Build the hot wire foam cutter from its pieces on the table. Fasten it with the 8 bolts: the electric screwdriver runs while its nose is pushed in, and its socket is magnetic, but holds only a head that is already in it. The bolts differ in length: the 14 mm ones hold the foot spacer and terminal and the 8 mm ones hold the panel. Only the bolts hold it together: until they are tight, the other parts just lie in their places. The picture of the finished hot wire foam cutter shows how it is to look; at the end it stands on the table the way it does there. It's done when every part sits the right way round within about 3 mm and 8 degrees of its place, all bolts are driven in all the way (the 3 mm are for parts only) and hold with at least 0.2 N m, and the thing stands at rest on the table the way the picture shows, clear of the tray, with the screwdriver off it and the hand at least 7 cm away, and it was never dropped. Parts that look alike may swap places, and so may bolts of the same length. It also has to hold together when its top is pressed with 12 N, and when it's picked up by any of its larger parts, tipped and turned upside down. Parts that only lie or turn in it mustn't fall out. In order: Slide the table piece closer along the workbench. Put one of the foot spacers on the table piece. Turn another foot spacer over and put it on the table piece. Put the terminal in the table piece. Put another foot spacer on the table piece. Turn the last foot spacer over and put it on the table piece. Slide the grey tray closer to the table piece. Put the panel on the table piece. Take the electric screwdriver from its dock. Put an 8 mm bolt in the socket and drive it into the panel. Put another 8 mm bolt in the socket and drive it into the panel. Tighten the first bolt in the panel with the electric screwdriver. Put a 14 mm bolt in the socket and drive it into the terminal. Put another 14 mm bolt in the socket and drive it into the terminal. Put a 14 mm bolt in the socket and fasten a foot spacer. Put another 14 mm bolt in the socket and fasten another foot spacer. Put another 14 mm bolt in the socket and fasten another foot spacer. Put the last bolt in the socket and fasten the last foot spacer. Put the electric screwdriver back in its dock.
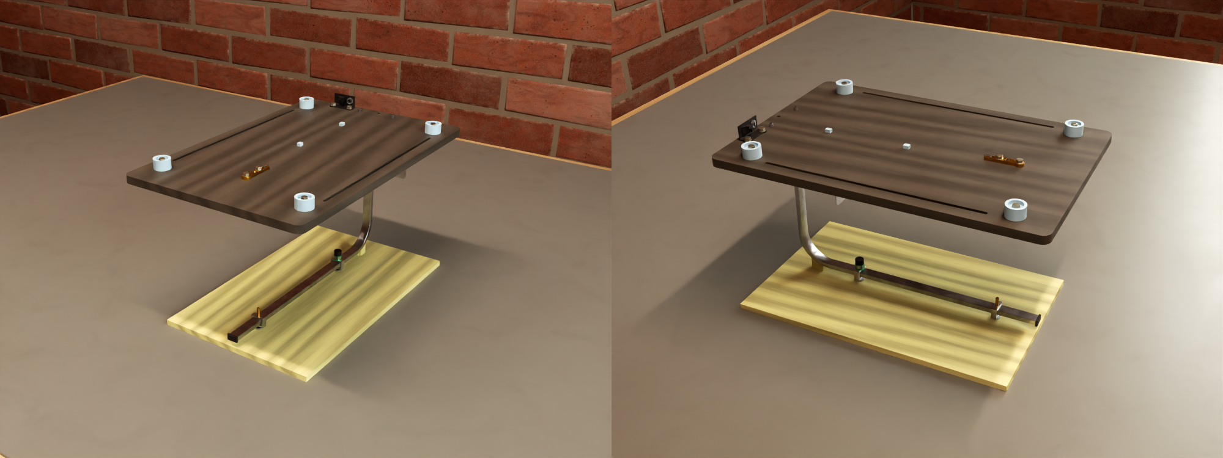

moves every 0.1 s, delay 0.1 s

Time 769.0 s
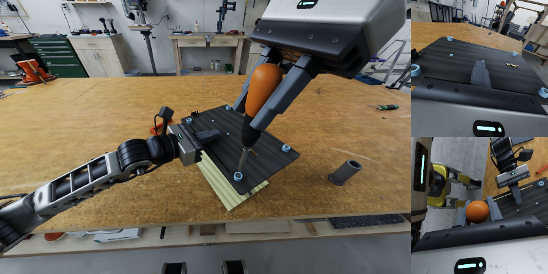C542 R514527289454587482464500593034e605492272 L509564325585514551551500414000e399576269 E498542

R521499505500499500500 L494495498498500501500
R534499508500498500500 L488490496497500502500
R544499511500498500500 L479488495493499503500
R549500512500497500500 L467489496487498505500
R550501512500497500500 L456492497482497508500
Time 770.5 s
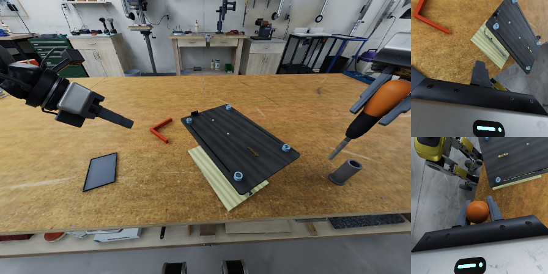C542 R579537304457587476452500588034e625517255 L449552320554578532579466449000e374538254 E498542

R548514513500497499500e499492499 L444491496483486514500
R547513512501497499500e497486501 L444491496484486514500
R546514511501497499500e495485504 L444491496485485515500
R542513511501497499500e494487508 L448492496486486515500e502487507
R530508508 L456492497488488514500e501483503
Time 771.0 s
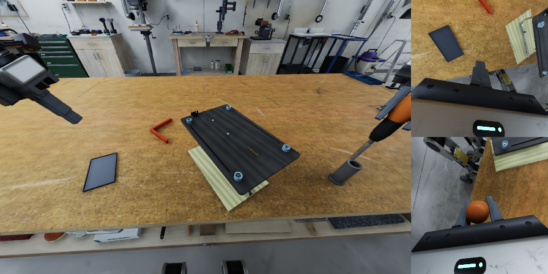C542 R604545311457587474448500586034e624514254 L420547317526595516595477480000e374533256 E498542

R518504505500498499500 L462494497491489512500e500480499
R512503503e496496506 L466496497492490511500e500477495
L470496498494492510500e500476493
R502500501 L474493498495493508500e501479494
L485494498
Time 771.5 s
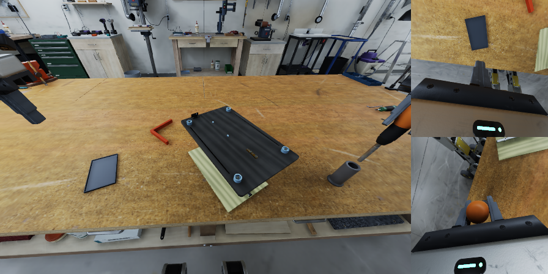C542 R614550313458587473446500584034e623512258 L400545316504600502600496501000e374523255 E498542

L495500500499499502500
hold
hold
hold
hold
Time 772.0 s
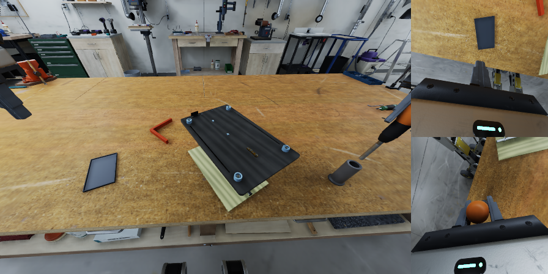C542 R614549313459587473446500584034e622512258 L397543315500600500600500505000e374520254 E498542

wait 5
R500502500
R499507500
R499513499
R499518499
R499522499e504515497
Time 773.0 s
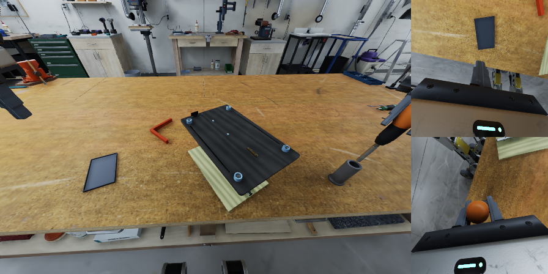C542 R614552313459587473446500584034e623513257 L397543315500600500600500504000e375520254 E498542

R500525499
R501526499
R500526499
R500525500
R500519500
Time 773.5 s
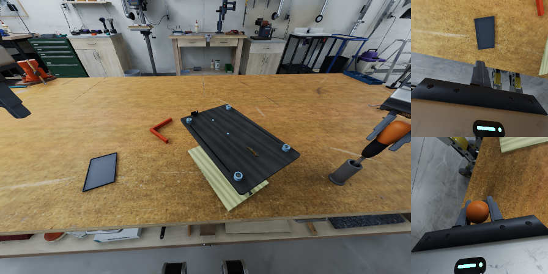C542 R614565313458587473446500584034e625519256 L397543315500600500600500504000e375520255 E498542

R500513500
R500508500
R500505500
R500504500
R500504500
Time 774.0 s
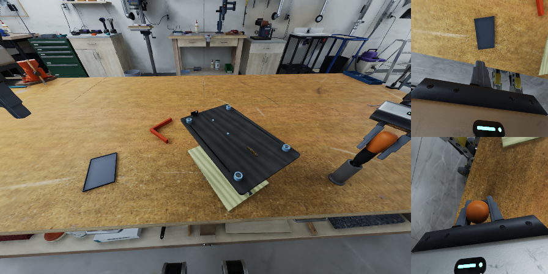C542 R613572313458587473446500584034e625521256 L397543315500600500600500504000e375520255 E498542

R500505500
R500505500
R500504500
R500503500
R500503500
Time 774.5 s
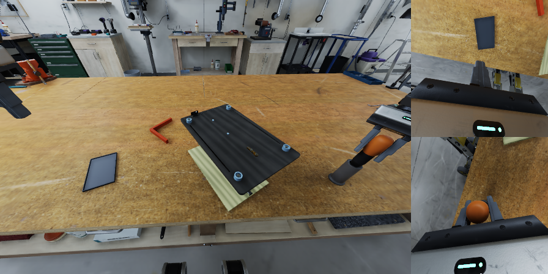C542 R613575313458587473446500584034e625522256 L397543315500600500600500504000e375520255 E498542

hold
hold
hold
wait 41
R500501499499500500528
hold
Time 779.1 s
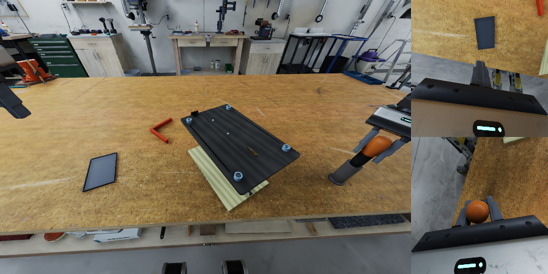C542 R614576313459587474446500584034e625522256 L397543315500600500600500504000e375520255 E498542

hold
hold
R500499500
R501496501
R503492503
